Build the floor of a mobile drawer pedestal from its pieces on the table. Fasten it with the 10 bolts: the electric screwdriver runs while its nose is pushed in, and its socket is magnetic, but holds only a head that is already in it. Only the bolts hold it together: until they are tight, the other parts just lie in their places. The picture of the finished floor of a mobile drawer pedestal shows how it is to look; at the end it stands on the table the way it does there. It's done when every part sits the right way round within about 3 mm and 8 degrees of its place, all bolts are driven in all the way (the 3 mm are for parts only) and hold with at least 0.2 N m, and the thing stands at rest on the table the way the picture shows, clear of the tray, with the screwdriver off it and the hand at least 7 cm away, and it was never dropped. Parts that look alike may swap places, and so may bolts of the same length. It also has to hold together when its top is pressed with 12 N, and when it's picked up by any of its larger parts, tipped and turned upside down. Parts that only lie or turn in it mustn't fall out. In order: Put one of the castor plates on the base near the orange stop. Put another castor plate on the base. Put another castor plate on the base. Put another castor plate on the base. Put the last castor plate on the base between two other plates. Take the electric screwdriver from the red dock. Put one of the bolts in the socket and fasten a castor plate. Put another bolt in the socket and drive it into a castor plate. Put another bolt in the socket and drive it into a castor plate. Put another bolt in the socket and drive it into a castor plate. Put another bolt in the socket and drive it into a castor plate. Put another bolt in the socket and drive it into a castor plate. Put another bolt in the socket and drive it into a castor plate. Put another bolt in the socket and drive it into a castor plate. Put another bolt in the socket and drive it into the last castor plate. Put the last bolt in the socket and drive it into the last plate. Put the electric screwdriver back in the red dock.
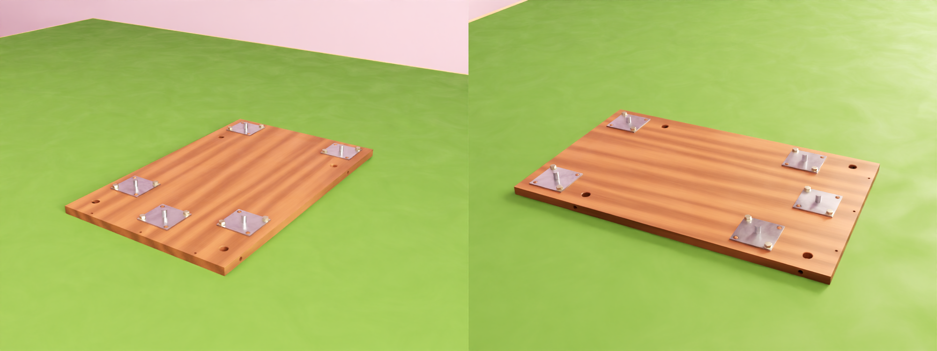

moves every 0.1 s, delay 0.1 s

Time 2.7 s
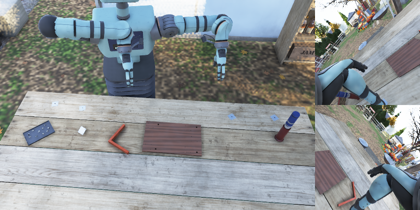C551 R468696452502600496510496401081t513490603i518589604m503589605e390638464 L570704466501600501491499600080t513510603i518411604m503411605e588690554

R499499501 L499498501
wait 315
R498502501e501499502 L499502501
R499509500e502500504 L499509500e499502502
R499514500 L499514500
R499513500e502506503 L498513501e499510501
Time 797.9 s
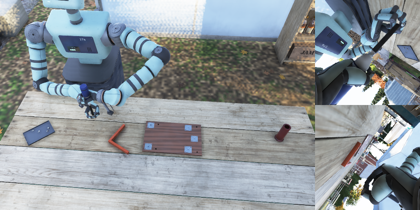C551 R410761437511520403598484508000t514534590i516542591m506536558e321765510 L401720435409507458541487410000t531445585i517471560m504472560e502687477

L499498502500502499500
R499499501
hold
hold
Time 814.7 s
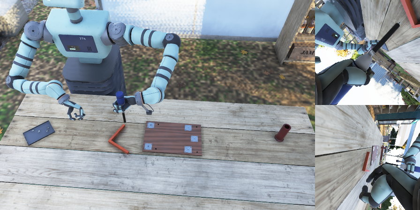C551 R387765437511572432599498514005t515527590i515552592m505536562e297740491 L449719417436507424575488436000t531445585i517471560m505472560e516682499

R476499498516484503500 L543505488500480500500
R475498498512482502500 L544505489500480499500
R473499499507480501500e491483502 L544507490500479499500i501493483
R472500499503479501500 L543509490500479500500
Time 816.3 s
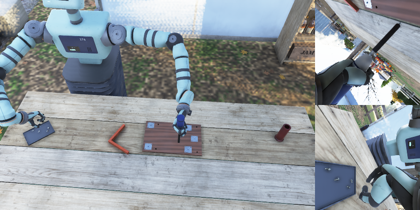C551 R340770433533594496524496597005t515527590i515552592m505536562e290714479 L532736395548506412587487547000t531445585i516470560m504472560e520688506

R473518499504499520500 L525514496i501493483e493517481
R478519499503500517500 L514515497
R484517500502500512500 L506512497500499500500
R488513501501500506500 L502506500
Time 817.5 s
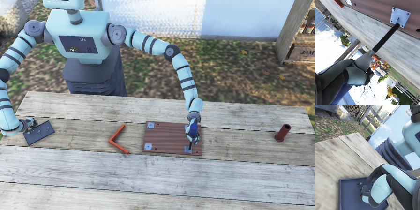C551 R325781433499600504523496597005t515527590i515552592m505536562e297714475 L546746391552506415585488551000t530445586i517470560m505472560e517698497

hold
Lm499491488
hold
hold
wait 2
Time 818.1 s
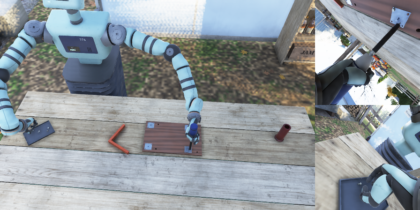C551 R325781433499600504523496597005t515527590i515552592m505536562e297714475 L546746392552506415585488551000t530445586i517470560m504472560e517698497

hold
Lm500491488
Lt498493495
hold
Li501493484
hold
Lm501491488
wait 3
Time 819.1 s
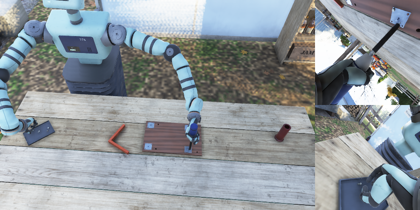C551 R325781433499600504523496597005t515527590i515552592m505536562e297714475 L546746392552506415585488551000t531445585i516470560m505472560e517698497

hold
hold
hold
Lm500491488
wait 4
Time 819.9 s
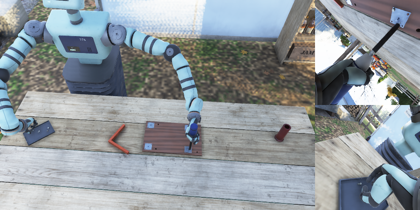C551 R325781433499600504523496597005t515527590i515552592m505536562e297714475 L546746392552506415585488551000t531445585i516470560m505472560e517698497

Lm499491488
hold
hold
Lt498493496
hold
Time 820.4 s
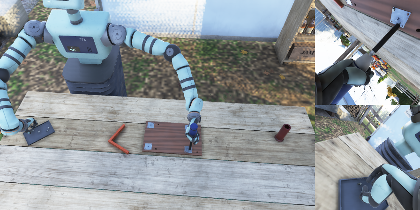C551 R325781433499600504523496597005t515527590i515552592m505536562e297714475 L546746392552506415585488551000t531445585i516470560m504472560e517698497

hold
Lm500491488
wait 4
Lm501491488
hold
L500497500
L502497497
L502498495
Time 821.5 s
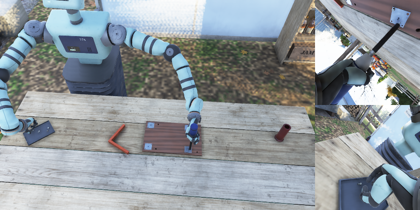C551 R325781433499600504523496597005t515527590i515552592m505536562e297714475 L546746391552506415585488551000t531445585i516470560m505472560e516698497

L501498497
L500498499
L499498501m500491488
L498499502
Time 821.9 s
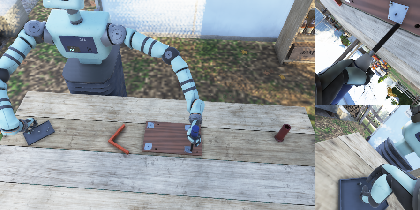C551 R325781433499600504523496597005t515527590i515552592m505536562e297714475 L547747389552506415585488551000t531445585i516470560m505472560e515700494

L498499502
L498499501
L498499501
L498500502m499491488
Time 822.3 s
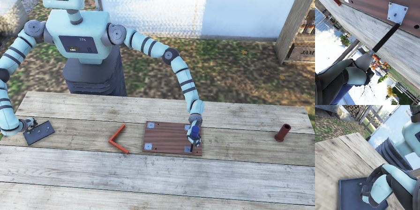C551 R325781433499600504523496597005t515527590i515552592m505536562e297714475 L547747389552506415585488551000t531445585i516470560m505472560e515701494

hold
hold
hold
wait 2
Lm501491488
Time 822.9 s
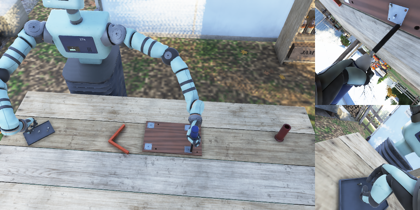C551 R325781433499600504523496597005t515527590i515552592m505536562e297714475 L547748389552507415585488551000t531445585i516470560m505472560e515701494

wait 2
Li501493483
hold
L499498501
L499497501
hold
L498497501
L498497501
hold
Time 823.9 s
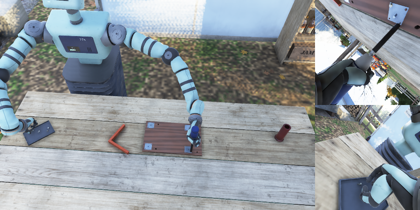C551 R325781433499600504523496597005t515527590i515552592m505536562e297714475 L547747389552507415585488551000t531445585i516470560m505472560e515701494

L499498501
L499498502
L499499503
Lm500491488
hold
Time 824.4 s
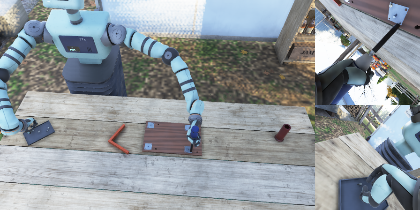C551 R325781433499600504523496597005t515527590i515552592m505536562e297714475 L547747389552507415585488551000t531445585i516470560m505472560e515701494

hold
hold
Li502493483
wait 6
L499498501
L499497501
Lm499491488
L499497501
L500497500
hold
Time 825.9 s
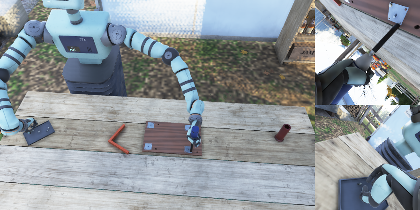C551 R325781433499600504523496597005t515527590i515552592m505536562e297714475 L547747389552507415585488551000t531445585i517470560m504472560e515701494

L498498501
L498498503i501493484m500491488
L498498503
L498497503
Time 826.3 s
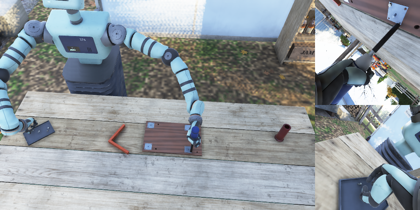C551 R325781433499600504523496597005t515527590i515552592m505536562e297714475 L547748389552507415585488551000t531445585i517470560m504472560e514701494

hold
hold
hold
Lm501491488
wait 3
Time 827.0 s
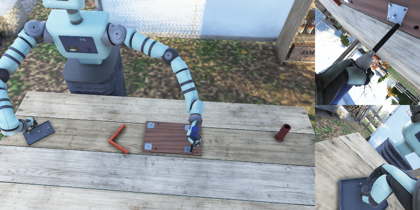C551 R325781433499600504523496597005t515527590i515552592m505536562e297714475 L547748389552506415585488551000t531445585i517470560m505472560e515701494

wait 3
L499499502m500491488
L499500502
L498500502
L497500502m499491488
L498501501
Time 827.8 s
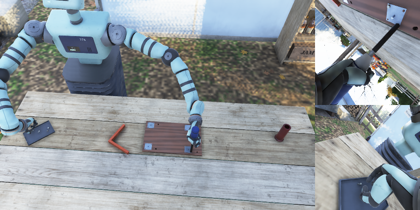C551 R325781433499600504523496597005t515527590i515552592m505536562e297714475 L547748389552506415585488551000t531445585i517470560m505472560e514702494

L498501501
L498502501
L498503501
hold
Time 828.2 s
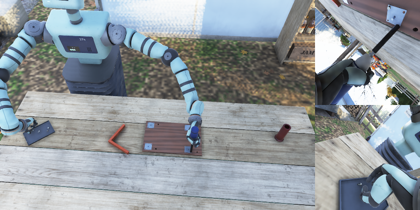C551 R325781433499600504523496597005t515527590i515552592m505536562e297714475 L547749389552507415585488551000t531445585i516470560m504472560e514702494

L499501501
Lm501491488
hold
L499502501
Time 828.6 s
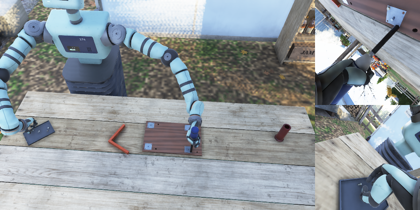C551 R325781433499600504523496597005t515527590i515552592m505536562e297714475 L547749389552507415585488551000t531445585i516470560m504472560e514703493

hold
hold
hold
hold
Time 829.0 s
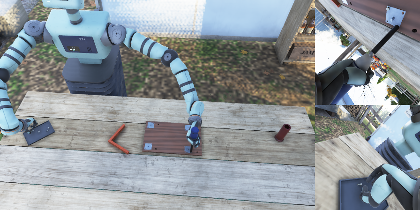C551 R325781433499600504523496597005t515527590i515552592m505536562e297714475 L547750389552507415585488551000t531445585i516470560m505472560e514703493

L499502500
hold
hold
hold
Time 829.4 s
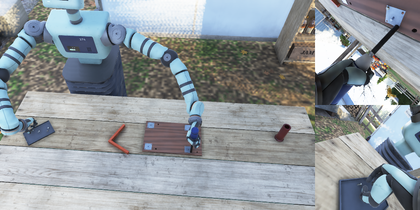C551 R325781433499600504523496597005t515527590i515552592m505536562e297714475 L547750389552507415585488551000t531445585i516470560m505472560e514703493

hold
hold
hold
L499502501
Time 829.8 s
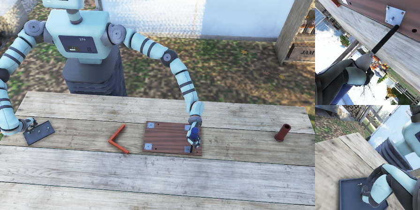C551 R325781433499600504523496597005t515527590i515552592m505536562e297714475 L547750389552507415585488551000t531445585i516470560m505472560e514703493

hold
hold
L499501502
hold
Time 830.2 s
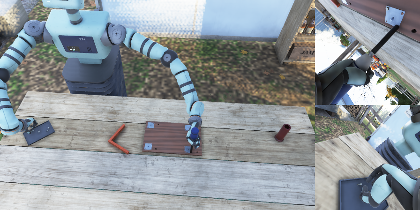C551 R325781433499600504523496597005t515527590i515552592m505536562e297714475 L547750389552507415585488551000t531445585i516470560m505472560e514704493

hold
hold
Li501493483
Lm500491488
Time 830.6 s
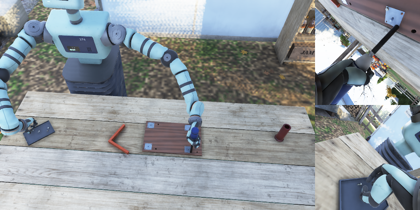C551 R325781433499600504523496597005t515527590i515552592m505536562e297714475 L547750389552507415585488551000t531445585i516470560m505472560e514704493

hold
hold
hold
hold
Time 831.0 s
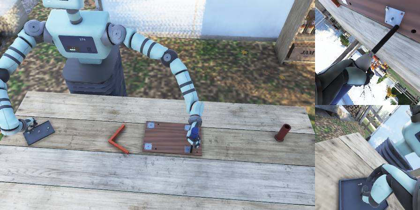C551 R325781433499600504523496597005t515527590i515552592m505536562e297714475 L547750389552507415585488551000t531445585i516470560m505472560e514703493

hold
hold
hold
L495499502498501496500
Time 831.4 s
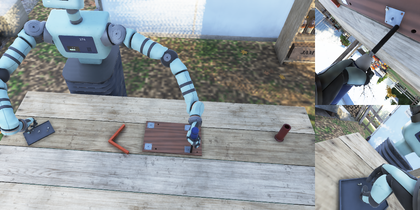C551 R325781433499600504523496597005t515527590i515552592m505536562e297714475 L547750389552507415585488551000t531445585i516470560m505472560e514703493

L490497504497501492500
L486495507495500488500
L482495508494500485500
L480496508493500483500
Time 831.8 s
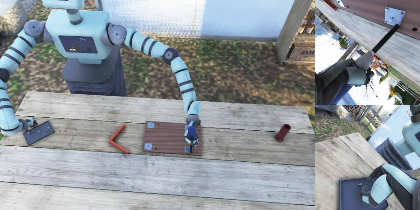C551 R325781433499600504523496597005t515527590i515552592m505536562e297714475 L544749390552498415583481552000t531445585i516470560m505472560e516702496

L479497508493501482500
L483497507494501485500i502493483
L488496505495500489500
L496495503498500496500
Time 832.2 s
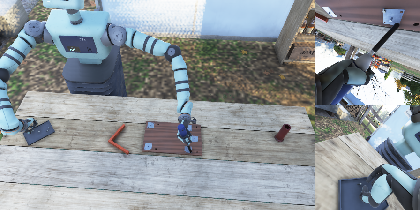C551 R325781433499600504523496597005t515527590i515552592m505536562e297714475 L535747393549477416577466554000t531445585i517470560m505472560e518702502

L504493500501501503500
L510491498503500509500
L514491497505500515500m499491488
L516493498507500517500
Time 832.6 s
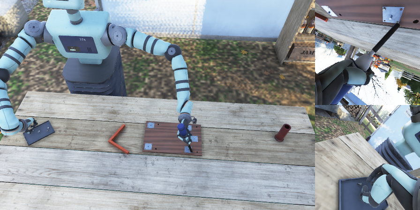C551 R325781433499600504523496597005t515527590i515552592m505536562e297714475 L537746393550481416578469554000t531445585i517470560m505472560e518701501

L515496498507500517500
L512497498506500514500i501493483
L508498499504500510500
L504498501503500506500
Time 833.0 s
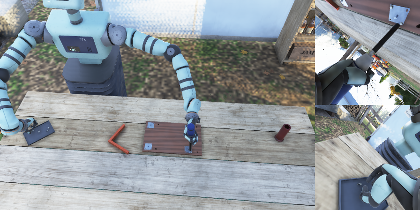C551 R325781433499600504523496597005t515527590i515552592m505536562e297714475 L544746391552502415584484551000t531445585i517470560m504472560e517699498

hold
Lt497493496m500491488
hold
L499497501
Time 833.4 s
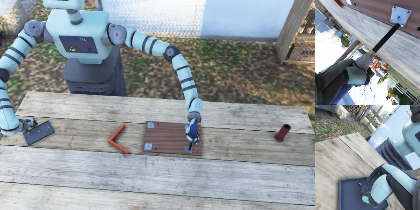C551 R325781433499600504523496597005t515527590i515552592m505536562e297714475 L546746391552506415585487551000t530445586i517470560m504472560e517699497

hold
hold
hold
Lm501491487
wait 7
Lt498493495
Li501493484m499491487
hold
hold
hold
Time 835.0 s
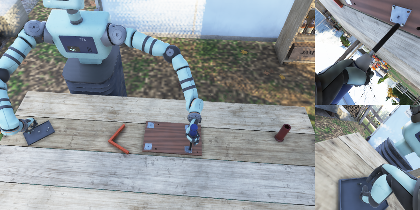C551 R325781433499600504523496597005t515527590i515552592m505536562e297714475 L546746390552506415585487551000t530445585i516470560m504472560e516699497

hold
hold
hold
hold
Lt498493496m500491488
hold
hold
hold
Lm501491487
hold
hold
hold
hold
hold
hold
Li501493483
Lm500491488
hold
hold
hold
Lm499491487
hold
hold
hold
hold
hold
hold
hold
Lm500491488
hold
hold
Lm501491487
Lt498492495
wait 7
Lm500491488
hold
hold
L497495502m499491487
L494490504
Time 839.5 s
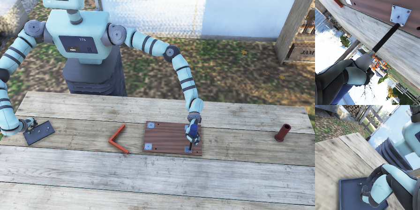C551 R325781433499600504523496597005t515527590i515552592m505536562e297714475 L545746390552506415585487551000t531445586i516470560m505472560e517699497

L489484505
L480474507500502501500
L471467509500504501500e505473514
Re504501498 L462468511500509500500
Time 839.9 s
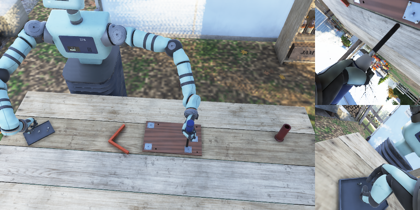C551 R325781433499600504523496597005t515527590i515552592m505536562e297714475 L539738392550506414586488549000t531445586i516470560m504472560e519694502

R500499502500500500500 L457473512500513500500
L453485511500516501500m500491488
R499497500 L452490510500518501500
L451494512501518500500
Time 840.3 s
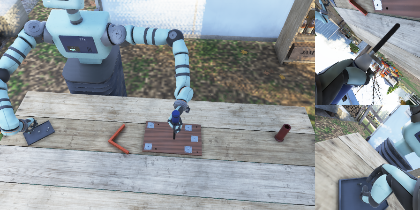C551 R325781433499600505523496597005t515527590i515552592m505536562e297714474 L520729397533506406594488532000t531445586i516470560m504472560e520684509

L450493513500518500500
L449491513500518500500m501491488
L449491514500518500500
L451492514501518500500
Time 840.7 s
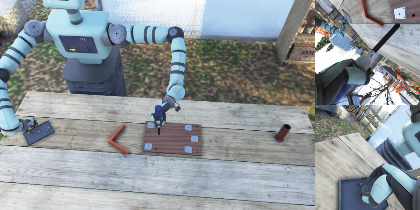C551 R325781433499600505523496597005t515527590i515552592m505536562e297714475 L494727403505506400599487504000t531445586i516470560m505472560e520681511

L452494514501518501500
L452494514500518501500e497499491
L451493514500518500500
L449493516501518500500
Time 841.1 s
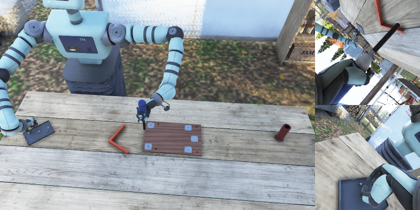C551 R325781433499600505523496597005t515527590i515552592m505536562e297714474 L476725408482506402598488481000t531445586i516470560m505472560e520680510

R498499502t500499500i500501500 L449493517501517500500
R497500502500501500500 L448494517501517500500
R496502502 L448495517501518500500
R495504502500501500500 L451495516500518500500
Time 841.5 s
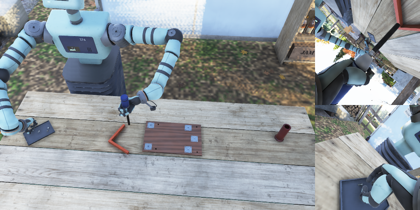C551 R324782433499600505524496597006t515526590i515553592m505537562e297715475 L453723416458506409590488458000t531445586i516470560m505472560e519681506

R494504502 L452495515500518500500m499491487
R496503502 L452495514501517500500
R498503502 L451494515501517500500e487504472
R499503502 L450493517500518499500
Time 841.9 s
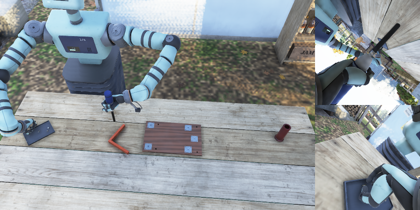C551 R323784433499600505524496597006t515526590i515553592m505537562e297716475 L431722423436506423576488436000t531445586i516470560m504472560e516684497

R500502502 L451493518500517499500
R500502502 L454495517501514500500
R500501502 L460496515501510500500
R500500502 L471496512500506499500m500491488
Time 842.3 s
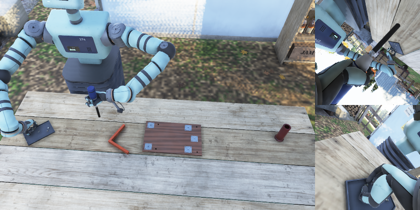C551 R323786434499600505524496597006t515526590i515553591m505537562e297717475 L409720430420506440559488420000t531445586i516470560m504472560e509686486

R499501501 L481496509
L491497505
R499500502 L498498502
hold
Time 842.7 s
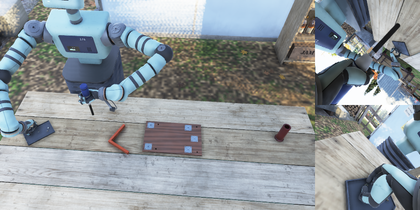C551 R323786434499600505524495597005t515526590i515552591m505537562e298717475 L403720433418506443556488418000t531445586i516470560m504472560e506687481

Ri499502502
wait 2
Rt500503500i500498501 Li501493484m501491488
Rt500505500i500496501
Lt497492495
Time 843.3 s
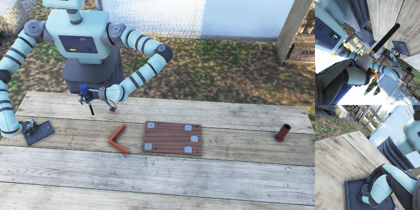C551 R323786434499600505524495597004t515527590i515551591m505537562e298717475 L403720433418506443556488418000t531445586i516470560m505472560e506687482

Rt500503500i501495500
Rt500503500i501495500
Ri501495500 Lm500491488
Rt500503500i501495500
